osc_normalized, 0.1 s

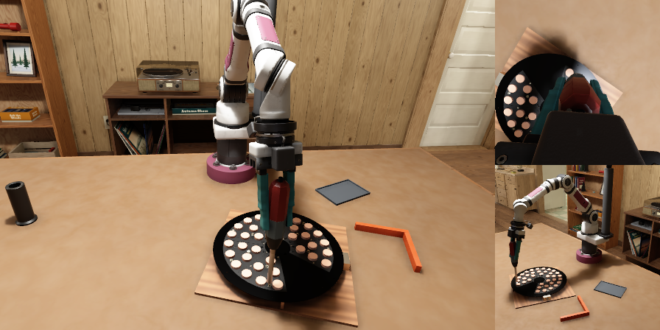R 528 16 189, 26 3 -96, 15 -99 1, 32. Camera 951 -117 520, -88 16 -46, 16 99 4

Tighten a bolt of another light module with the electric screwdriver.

[0.006, -0.005, -0.006, 0.000, 0.000, 0.000, 0.50]
